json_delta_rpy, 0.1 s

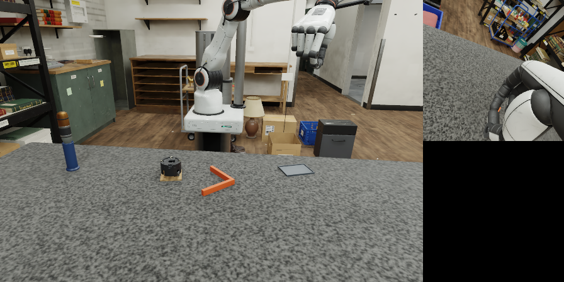R 564 399 388, 3 -2 -100, 86 -51 3, 0, tips 25 58 154, 27 75 156, 10 62 95, -15 60 84, -30 58 76. Base. Camera 1461 177 487, -93 -10 -36, -11 99 1

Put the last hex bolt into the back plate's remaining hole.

{"arm": {"position": {"x": -1.7, "y": -0.2, "z": 0.9}}, "base": {"forward": -1.2, "left": 0.0, "turn_left": 0.0}}
